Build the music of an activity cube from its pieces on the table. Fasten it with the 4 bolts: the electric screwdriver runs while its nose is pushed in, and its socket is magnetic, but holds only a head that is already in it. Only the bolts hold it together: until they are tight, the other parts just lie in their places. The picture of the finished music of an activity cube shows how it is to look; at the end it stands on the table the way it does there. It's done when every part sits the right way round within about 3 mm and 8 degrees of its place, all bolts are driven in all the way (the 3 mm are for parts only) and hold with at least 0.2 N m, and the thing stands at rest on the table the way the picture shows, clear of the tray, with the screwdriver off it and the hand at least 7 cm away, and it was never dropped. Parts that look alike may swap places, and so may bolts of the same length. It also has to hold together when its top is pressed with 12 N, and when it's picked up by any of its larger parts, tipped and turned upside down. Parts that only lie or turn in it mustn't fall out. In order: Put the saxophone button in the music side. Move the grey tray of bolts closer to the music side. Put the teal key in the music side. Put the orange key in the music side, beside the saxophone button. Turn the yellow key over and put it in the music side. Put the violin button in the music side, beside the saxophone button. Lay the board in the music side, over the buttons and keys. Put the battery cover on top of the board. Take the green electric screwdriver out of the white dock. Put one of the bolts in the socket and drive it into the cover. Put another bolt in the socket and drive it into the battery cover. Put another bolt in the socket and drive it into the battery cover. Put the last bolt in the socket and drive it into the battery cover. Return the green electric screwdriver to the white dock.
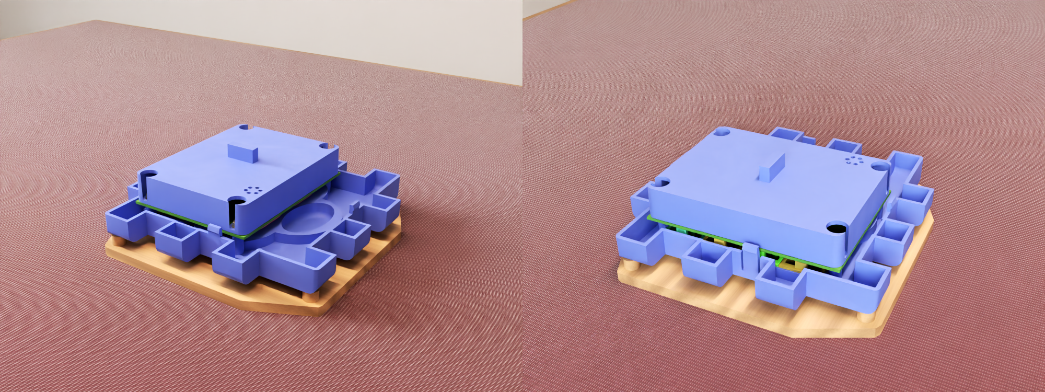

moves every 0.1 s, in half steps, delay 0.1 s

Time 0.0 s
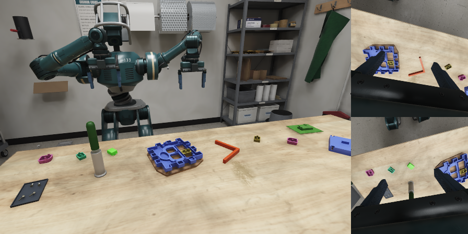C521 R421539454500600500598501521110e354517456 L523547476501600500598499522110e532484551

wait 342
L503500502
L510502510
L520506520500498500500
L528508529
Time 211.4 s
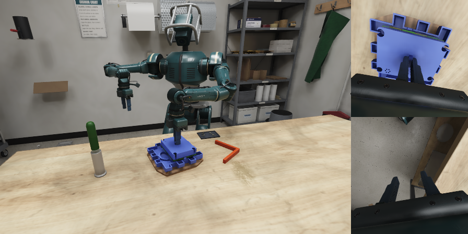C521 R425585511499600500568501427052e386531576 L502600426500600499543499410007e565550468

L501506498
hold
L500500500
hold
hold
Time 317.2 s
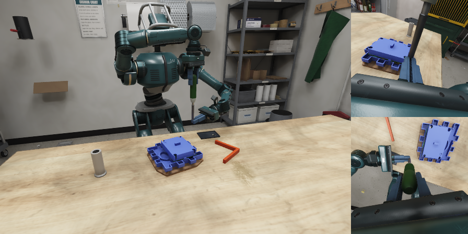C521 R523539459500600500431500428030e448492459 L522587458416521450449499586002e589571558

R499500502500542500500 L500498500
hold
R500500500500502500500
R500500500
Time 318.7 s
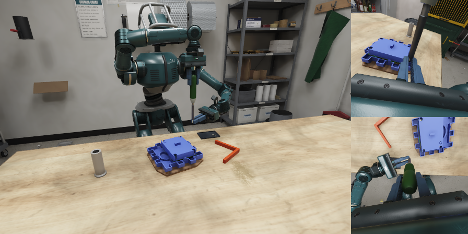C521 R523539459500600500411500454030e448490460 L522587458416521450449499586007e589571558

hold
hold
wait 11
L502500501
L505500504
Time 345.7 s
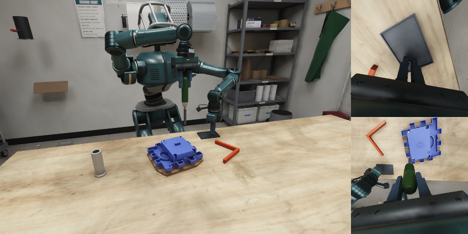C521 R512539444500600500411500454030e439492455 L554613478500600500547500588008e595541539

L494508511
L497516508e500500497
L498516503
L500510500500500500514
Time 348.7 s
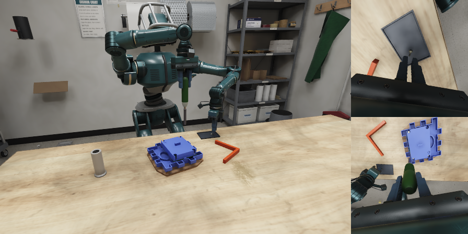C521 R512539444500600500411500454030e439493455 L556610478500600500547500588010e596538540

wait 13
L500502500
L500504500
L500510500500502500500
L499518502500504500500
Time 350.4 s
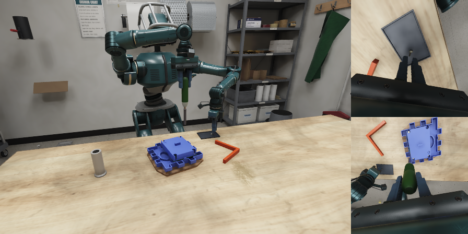C521 R512539444500600500411500454030e439493455 L556610478500600500547500588010e596538540

L498522503
L498522503500502500500
L500522503
L502518501
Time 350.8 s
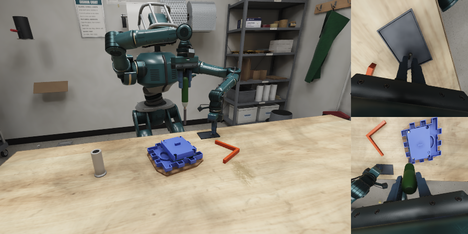C521 R512539444500600500411500454030e439493455 L556614479500600501549499587010e595540540

L500514500
hold
L500504500
hold
L500504500500500500490
hold
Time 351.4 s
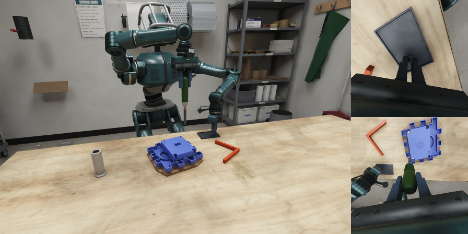C521 R512539444500600500411500454030e439493455 L556617479500600500549500587010e595541540

hold
hold
hold
hold
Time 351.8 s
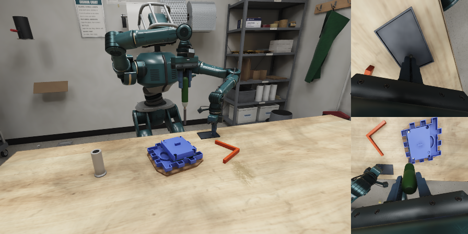C521 R512539444500600500411500454030e439493455 L556617479500600500549500587002e595541540

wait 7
R502498501
R504498505 L499498502
R508498509 L499488502
R514496518 L500470500
R521496529 L500456500
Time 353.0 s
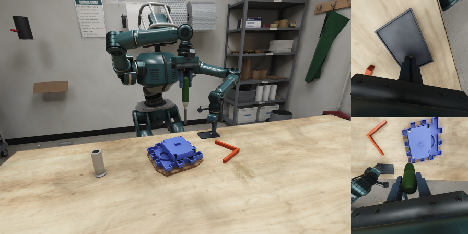C521 R513539445500600500411500454030e439493456 L556615479500600500549500587002e595541540

R526498538 L494446498498494506500e508474509
R530498543 L489442494495488514500
R528498542 L482446491493478525500
R525498537502500501500 L475456486492470534500
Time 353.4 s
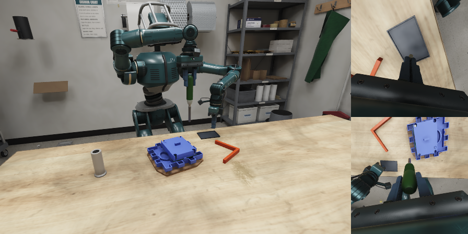C521 R518539452500600500411500454030e444491457 L554605478496600498545503589002e597536542

R519498527 L469472481488462541500
R512498517 L463482476487456550500
R505498509 L460488477490452555500
L460488477492452560500e510530543
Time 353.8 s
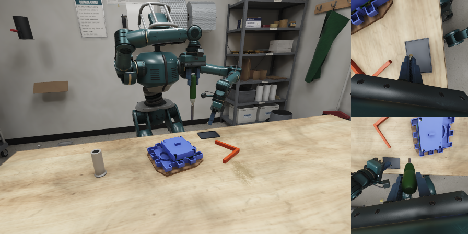C521 R523539458499600501411500454030e448491459 L547598474465592484511521597002e599539549

R500498500e499496504 L460488477495456562500
L459486474499458564500
L461484472501462564500
L464488475502468560500
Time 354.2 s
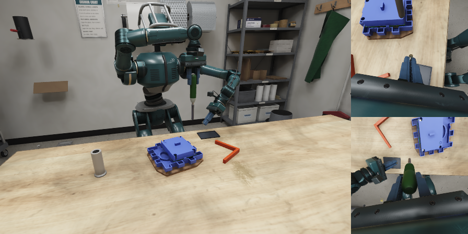C521 R523538458500600501411500454030e448490460 L539596469439572468475520595002e600546557

L464486475502474550500
L462488474502480540500
L461490475502486527500
L463494476501492516500
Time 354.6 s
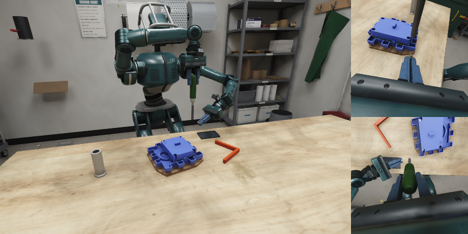C521 R523539458500600501411500454030e448490459 L530593463423545455450503587002e598555559

L467496480
L475498483
L483498487500500500500
L488500493
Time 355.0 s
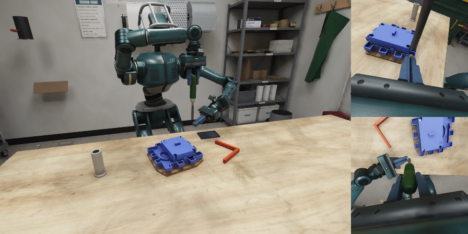C521 R523539458500600501411500454030e448490459 L524592459422542453448500586002e596558554

hold
L497498500
L500498500
hold
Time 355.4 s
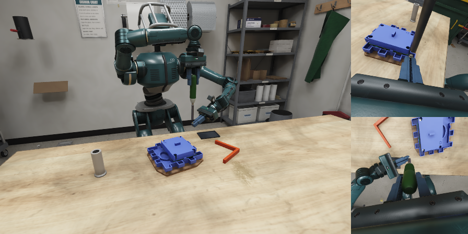C521 R523539458500600501411500454030e448490459 L523592459422542453448500585002e595558553

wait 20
L500494500
L500486500503500500500
L500484500504500498500
L498486499
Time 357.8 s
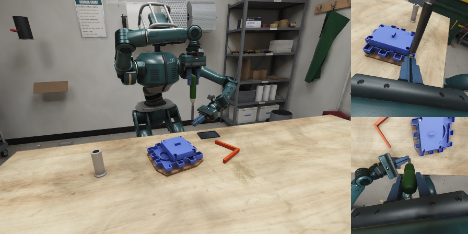C521 R523539458500600501411500454030e448490459 L523591459422542453448500586002e596557553

L497490500501500498500
L499492502501500498500
L500494500
L500492500
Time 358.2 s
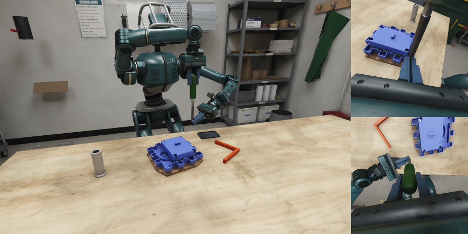C521 R523539458500600501411500454030e448490459 L523588459423544454448499585002e596555552

L502492501
L503494502
L505496504
L505498504
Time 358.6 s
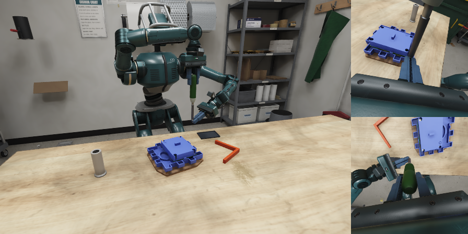C521 R523538458499600501411500454030e448490460 L523587459423544454448499586002e597554552

L502498501496500509500
L500498500488500519500
L498498499485498523500
L497498498486498522500
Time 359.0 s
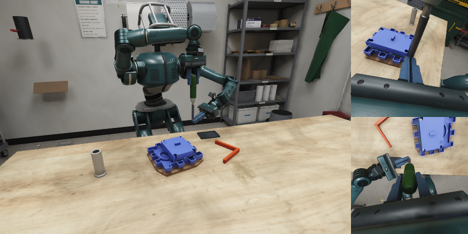C521 R523539458500600501411501454030e448490459 L523587459420538453448499586002e596558554

L495498496489500517500
R498500499499498502500 L497498498492500514500
R500500500499476502500
R500500503499448502500
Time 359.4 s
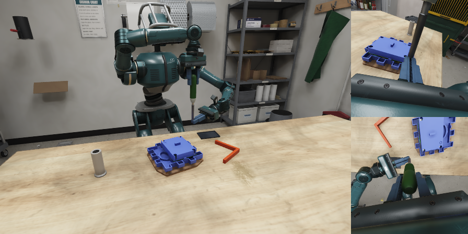C521 R523539458500600501411501454030e448490459 L523587458417522450448499585002e592566557

R500498503499424502500
R502500501500408500500 L500498500
R500500500500400500500 L500498500
R500500500500400500500 L500496500
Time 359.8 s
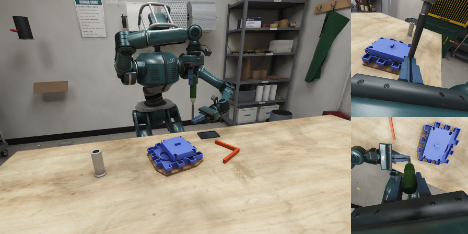C521 R523539459500600501445500417030e449493458 L523587459417522449448499585002e592567558

R499498502500412500500
R500500500500430500500 L499496502
R502500501500456500500
hold
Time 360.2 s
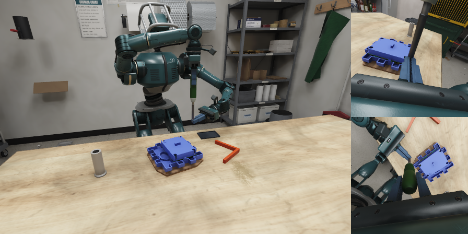C521 R523538458500600501505501400030e449496457 L523587459417522449448499585002e592567558

L500496500
hold
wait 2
L498498499499500502500
hold
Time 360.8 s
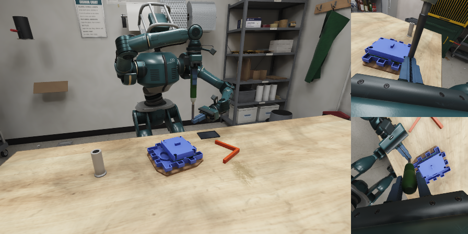C521 R523538458499600501512501401030e450497457 L523587459417522449448499585002e592566558

hold
L500498500500500500515
L500498500500500500506
hold
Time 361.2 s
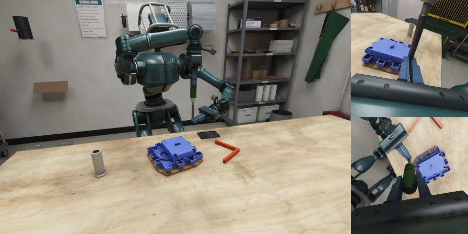C521 R523538459499600500512501401030e450497457 L522586458417521449448499585009e592567557

hold
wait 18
L503500502
L508500506
R498500499 L514502511
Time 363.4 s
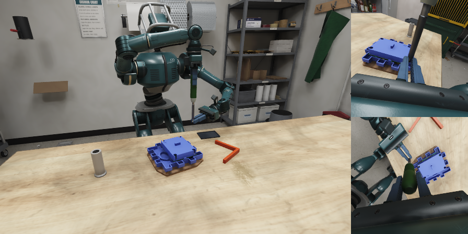C521 R523539459499600501512501401030e450497457 L523587459416521449448499585007e592567558

R495500491 L517504511501502498500
R490500480 L516506502502502494500
R484502465 L506506489506502489493
R475506448 L489508474508504483500e506468456
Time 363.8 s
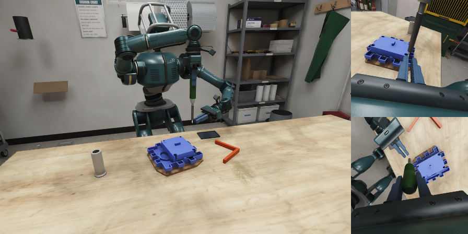C521 R522539456499600501512501401030e449497456 L526587460417524450449499586007e593566559

R468510433 L472510458511504479500
R462512418 L455512440515506471500
R459512408 L442514431517506468500
R459508403 L439514428516506469500
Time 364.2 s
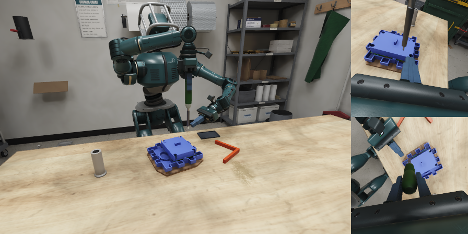C521 R515541441499600501512501401030e443500453 L519590450420542457452500588000e592558546

R460508404 L444518435514504475500
R462508405 L450520447510504480500
R461510410 L456522459507502485500
R465518420 L465520473504502491500
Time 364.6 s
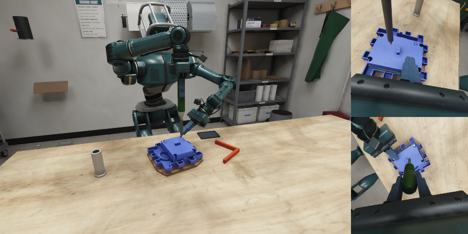C521 R506544420500600501512501401030e440503451 L508594437428559464455500590000e582551525

R472526435 L475516483
R481526453 L486512492
R489522471498498499500 L492508497
R495518486
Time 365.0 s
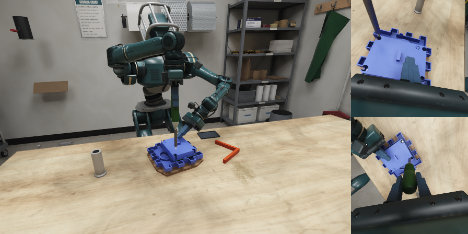C521 R501549408500600501512501401030e440507450 L503597434429561465456499590000e576551519

R498512496
R500506500
hold
hold
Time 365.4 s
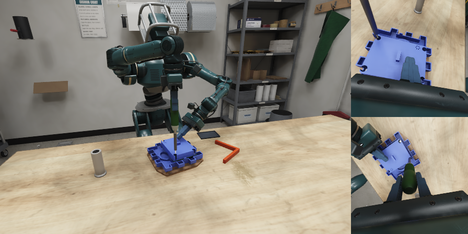C521 R500552407500600500513500401030e440508450 L503597434429561465456500590000e575551519

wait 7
R500500500
R498502499
R498506499
R498508499
R498508499
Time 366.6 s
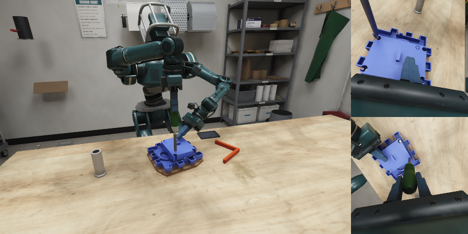C521 R500553406500600500513500401030e440509450 L503597434429561465456500590000e575551519

R498506499
R498508499
R498508499
R498508499
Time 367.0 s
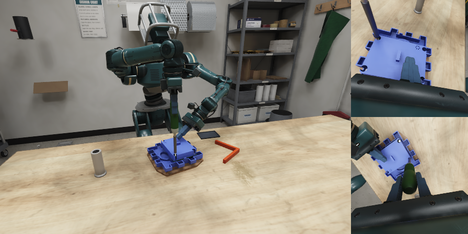C521 R500555406500600500513500401030e439510449 L503597434429561465456500590000e575551519

R500508500
R500508500
R500508500
R500508500
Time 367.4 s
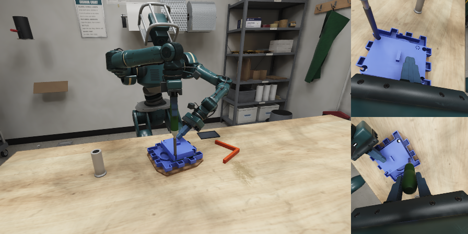C521 R500557406500600500513500401030e439511449 L503597434429561465456500590000e575551519

R500508500
R500506500
R500506500
R500508500
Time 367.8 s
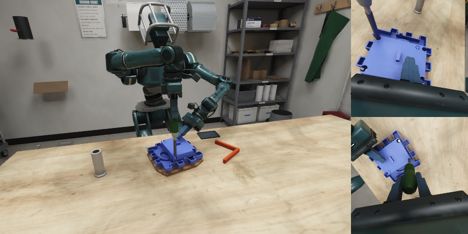C521 R500559406500600500513500401030e439512449 L503597434429561465456500590000e575551519

R500508500
R500506500
R502504501
hold
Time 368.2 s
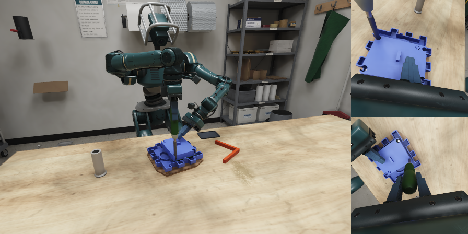C521 R500561406500600501513501401030e439513449 L503597434429561465456500590000e575551519

hold
R500498500
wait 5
R500502500 L500502500
R500508500 L500510500
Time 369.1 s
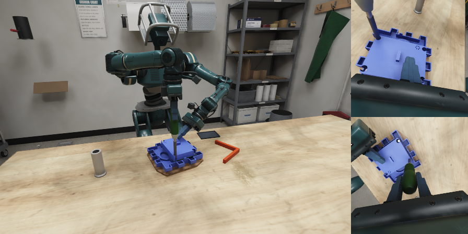C521 R500561406500600500513500401030e439513449 L503597434429561465456500590000e575551519

R500514500 L500518500
R501516498 L500522500
R501514498 L501520498
L501518498
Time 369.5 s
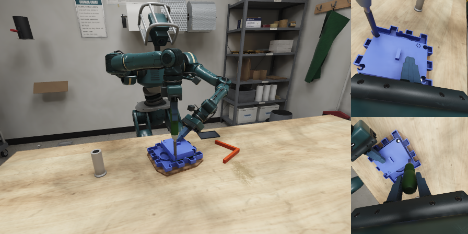C521 R500561406500600500513500401030e438513449 L503600434429561465456500590000e575553519

L502522501
hold
R501514498 L500520503
L500518503
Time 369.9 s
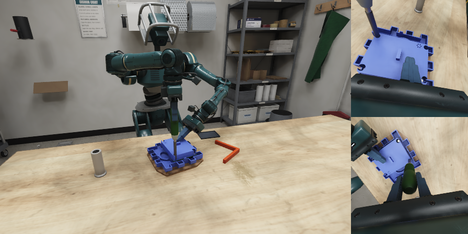C521 R500561406500600500513500401030e439513448 L502600433428560464456500590000e574554519

hold
R500512497
L502516501
R501514498
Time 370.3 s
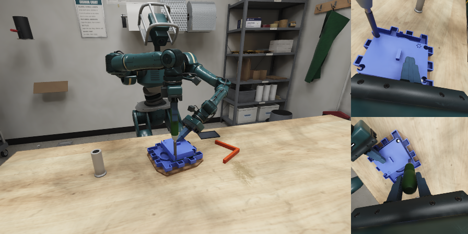C521 R500562406500600500513500401030e438513448 L502600434428560464456500590000e574554519

hold
hold
hold
hold
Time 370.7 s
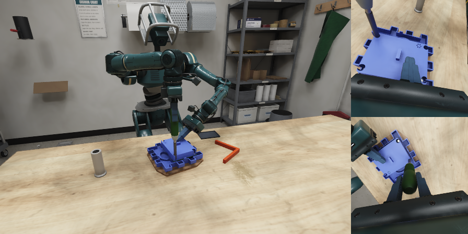C521 R500562406500600500513500401030e438514448 L502600434428560464456500590000e574554519

L502518501
R500514497
L502516501
hold
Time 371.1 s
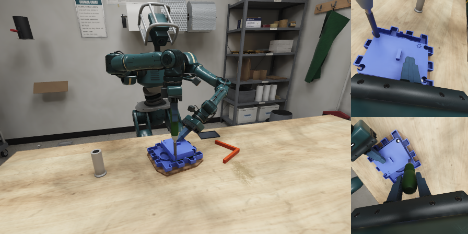C521 R500562406500600500513500401030e438514448 L502600433428560464456500590000e574554519

R501512498
L502518501
R501514498
hold
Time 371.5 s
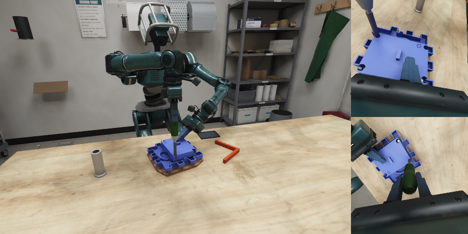C521 R500562406500600500513500401030e438514448 L502600433428560464456500590000e574554519

L500516503
hold
L502518501
R501514498
